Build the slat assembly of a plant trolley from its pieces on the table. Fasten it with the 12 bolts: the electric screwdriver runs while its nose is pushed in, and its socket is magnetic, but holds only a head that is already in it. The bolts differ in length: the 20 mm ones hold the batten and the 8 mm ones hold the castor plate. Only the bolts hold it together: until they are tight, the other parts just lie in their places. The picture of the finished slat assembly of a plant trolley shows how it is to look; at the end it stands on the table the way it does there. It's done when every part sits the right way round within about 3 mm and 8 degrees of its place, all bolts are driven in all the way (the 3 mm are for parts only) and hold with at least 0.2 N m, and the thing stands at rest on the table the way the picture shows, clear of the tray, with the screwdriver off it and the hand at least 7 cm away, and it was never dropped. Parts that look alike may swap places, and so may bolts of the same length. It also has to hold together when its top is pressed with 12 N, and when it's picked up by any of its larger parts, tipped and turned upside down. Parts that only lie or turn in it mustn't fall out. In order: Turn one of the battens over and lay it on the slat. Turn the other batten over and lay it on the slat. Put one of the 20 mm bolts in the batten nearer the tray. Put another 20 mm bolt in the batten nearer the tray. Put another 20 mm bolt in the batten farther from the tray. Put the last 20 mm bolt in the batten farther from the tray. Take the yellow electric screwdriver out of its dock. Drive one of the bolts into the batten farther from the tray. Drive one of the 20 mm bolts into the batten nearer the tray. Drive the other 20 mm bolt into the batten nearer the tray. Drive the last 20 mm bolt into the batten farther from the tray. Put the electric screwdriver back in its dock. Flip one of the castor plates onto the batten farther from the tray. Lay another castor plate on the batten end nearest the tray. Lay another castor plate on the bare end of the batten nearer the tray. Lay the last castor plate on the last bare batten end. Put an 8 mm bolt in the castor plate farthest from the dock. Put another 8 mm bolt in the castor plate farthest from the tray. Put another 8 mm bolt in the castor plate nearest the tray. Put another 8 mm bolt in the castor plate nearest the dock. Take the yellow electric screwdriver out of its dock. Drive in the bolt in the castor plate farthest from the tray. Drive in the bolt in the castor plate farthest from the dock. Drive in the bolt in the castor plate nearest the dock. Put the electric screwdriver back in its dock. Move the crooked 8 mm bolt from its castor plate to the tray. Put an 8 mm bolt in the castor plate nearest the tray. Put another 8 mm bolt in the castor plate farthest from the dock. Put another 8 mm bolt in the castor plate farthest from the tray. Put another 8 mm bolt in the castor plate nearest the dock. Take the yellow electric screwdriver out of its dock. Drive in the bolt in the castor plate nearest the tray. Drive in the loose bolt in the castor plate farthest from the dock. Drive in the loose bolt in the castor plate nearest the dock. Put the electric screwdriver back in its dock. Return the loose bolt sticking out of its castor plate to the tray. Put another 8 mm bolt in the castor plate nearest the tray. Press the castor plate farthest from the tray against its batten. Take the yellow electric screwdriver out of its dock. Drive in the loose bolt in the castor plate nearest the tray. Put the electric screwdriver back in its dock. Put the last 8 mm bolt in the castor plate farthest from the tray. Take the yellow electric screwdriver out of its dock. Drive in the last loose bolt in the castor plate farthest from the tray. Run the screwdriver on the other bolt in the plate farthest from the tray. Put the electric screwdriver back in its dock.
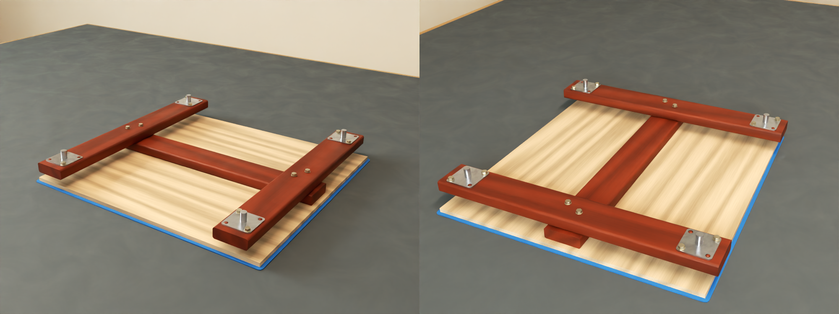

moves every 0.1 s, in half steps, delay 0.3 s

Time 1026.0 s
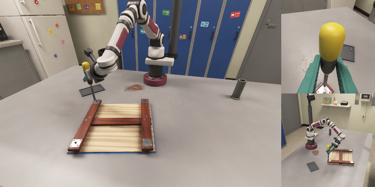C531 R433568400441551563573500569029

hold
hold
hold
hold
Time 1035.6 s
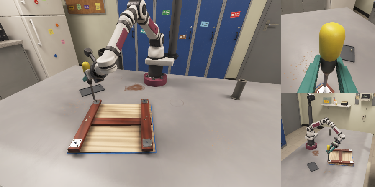C531 R433568399441551563573500569029

hold
hold
hold
R500502500
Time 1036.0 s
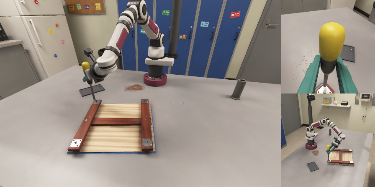C531 R433568399441551563573500569029

hold
hold
R500504500
R500506500
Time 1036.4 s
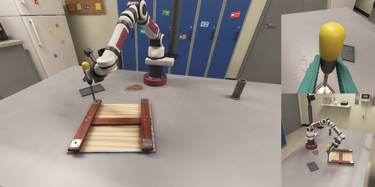C531 R433568399441551563573500569029

R500506500
R500506500
R500508500
hold
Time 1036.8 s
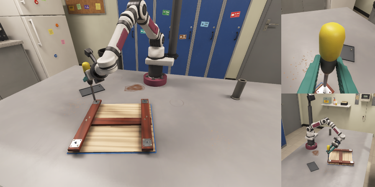C531 R433569400441551563573500569029

R498506500
R498504500
R498502500
R498500500
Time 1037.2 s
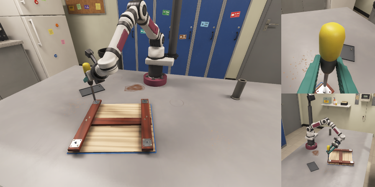C531 R433569399441550563573500569029

R498498502
hold
R498500500
hold
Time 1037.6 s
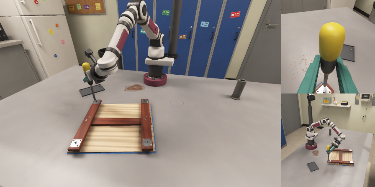C531 R433569400441551563573500569029

hold
hold
hold
hold
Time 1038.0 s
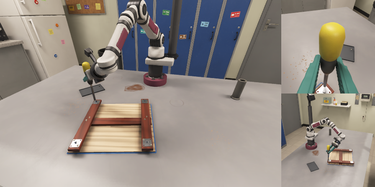C531 R433569400441551563573500569029

hold
hold
hold
hold
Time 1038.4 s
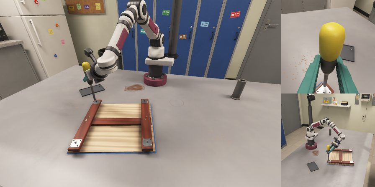C531 R433569400441551563573500569029

hold
hold
hold
hold
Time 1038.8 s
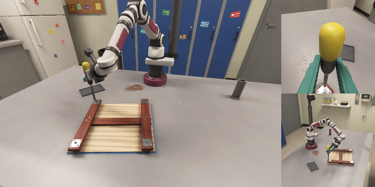C531 R433569400441551563573500569029

hold
hold
hold
hold
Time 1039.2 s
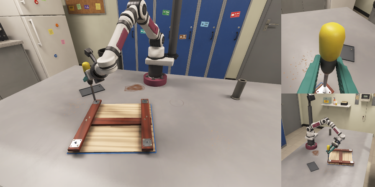C531 R433569400441551563573500569029

hold
hold
hold
hold
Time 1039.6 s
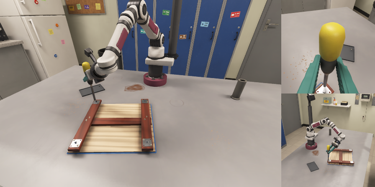C531 R433569400441551563573500569029

hold
hold
hold
hold
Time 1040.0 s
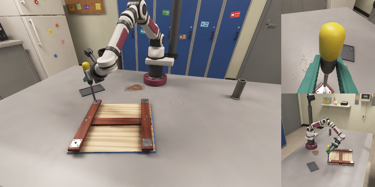C531 R433569400441551563573500569029

hold
hold
hold
hold
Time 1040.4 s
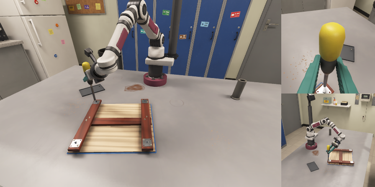C531 R433569400441551563573500569029

hold
hold
hold
hold
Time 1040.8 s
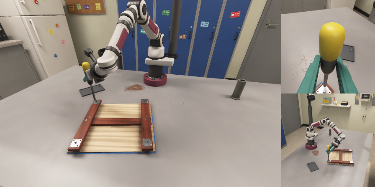C531 R433569400441551563573500569029

hold
hold
hold
hold
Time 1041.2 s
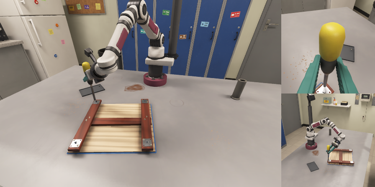C531 R433569400441551563573500569029

hold
hold
hold
hold
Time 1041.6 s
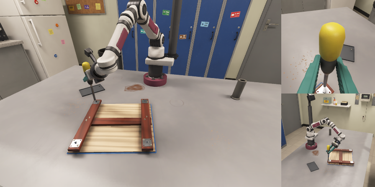C531 R433569400441551563573500569029

hold
hold
hold
hold
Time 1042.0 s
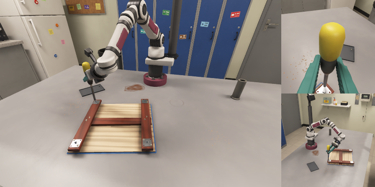C531 R433569400441551563573500569029

hold
hold
hold
hold
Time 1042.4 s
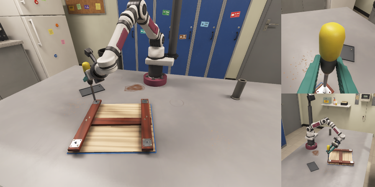C531 R433569400441551563573500569029

hold
hold
hold
hold
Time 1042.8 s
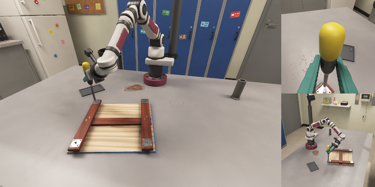C531 R433569400441551563573500569029

hold
hold
hold
hold
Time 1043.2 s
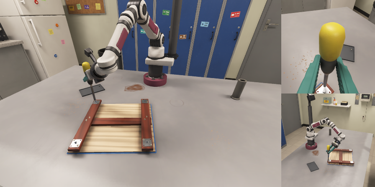C531 R433569400441551563573500569029

hold
hold
R498502500498500502500
R500502500498500504500
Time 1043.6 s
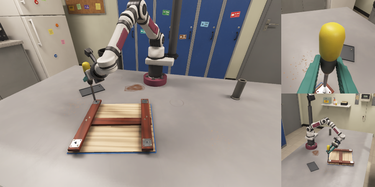C531 R433569400441551563573500569029

R502502502498500506500
R504502502498500506500
R504502502498500506500
R504502502498500506500
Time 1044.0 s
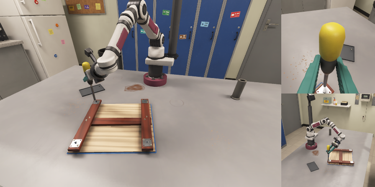C531 R433569400440550563573501569029

R504502502498500506500
R504500502498500506500
R504500502498500506500
R504502502498500504500
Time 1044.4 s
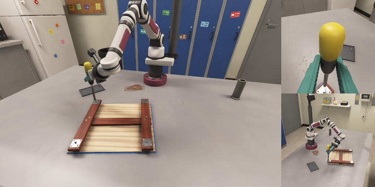C531 R435569400438549562572504569029

R502502502498500504500
R504500500498500504500
R504500500498500506500
R504502500496500506500
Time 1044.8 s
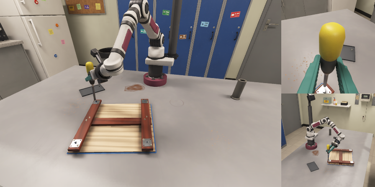C531 R436569400437547562572507569029

R504502502496500504500
R502500502496500504500
R502500500498500504500
R502502500498500504500
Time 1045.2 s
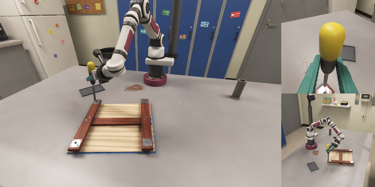C531 R437568401435545561572510569029

hold
hold
hold
R500502500
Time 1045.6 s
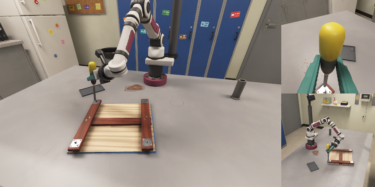C531 R438569401434544561572513568029

hold
hold
hold
hold
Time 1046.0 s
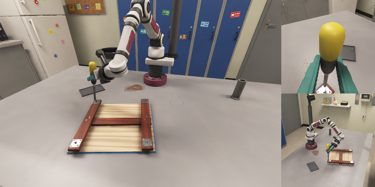C531 R438569401434544561572513568029

hold
hold
hold
hold
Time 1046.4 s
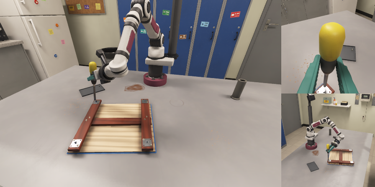C531 R438569401434544561572513568029

hold
hold
hold
hold
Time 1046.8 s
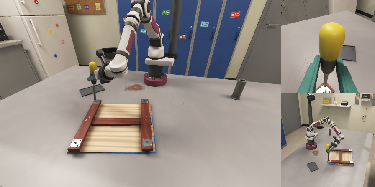C531 R438569401434544561572513568029

hold
hold
hold
hold
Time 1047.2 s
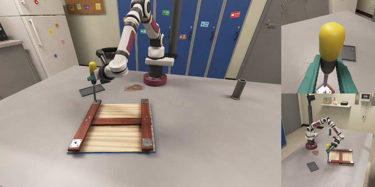C531 R438569401434544561572513568029

hold
hold
hold
hold
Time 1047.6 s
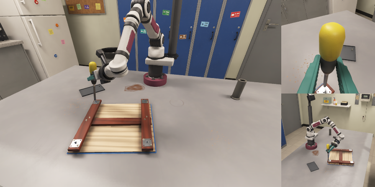C531 R438569401434544561572513568029

hold
hold
hold
hold
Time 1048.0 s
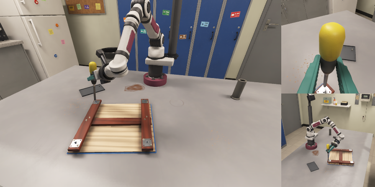C531 R438569401434544561572513568029

hold
hold
hold
R500498500
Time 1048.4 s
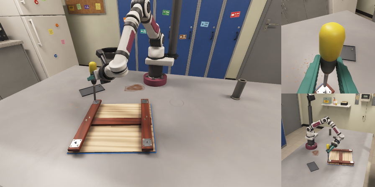C531 R438569401434544561572513568029

hold
hold
hold
hold
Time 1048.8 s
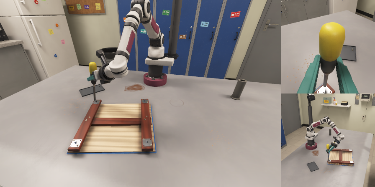C531 R437569401434544561572514568029

hold
hold
hold
hold
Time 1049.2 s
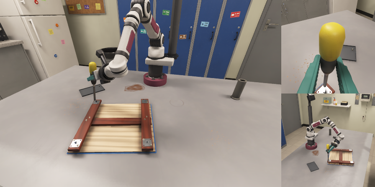C531 R437569401434544561572514568029

hold
hold
hold
hold
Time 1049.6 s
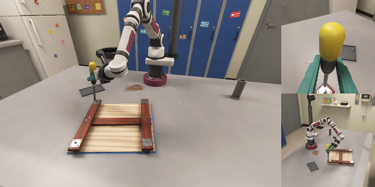C531 R437569401434544561572514568029

hold
hold
hold
hold
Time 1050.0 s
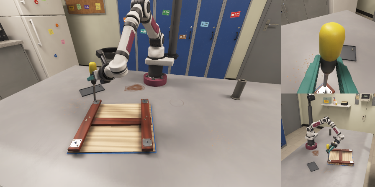C531 R437569401434544561572513568029

hold
hold
hold
hold
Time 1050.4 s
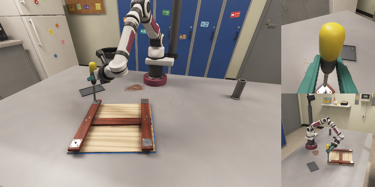C531 R437569401434544561572513568029

hold
hold
hold
hold
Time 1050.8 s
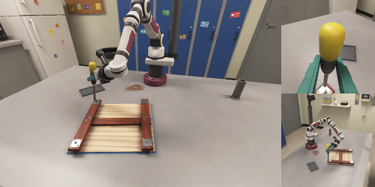C531 R437569401434544561572514568029

hold
hold
hold
R502500500500500502500
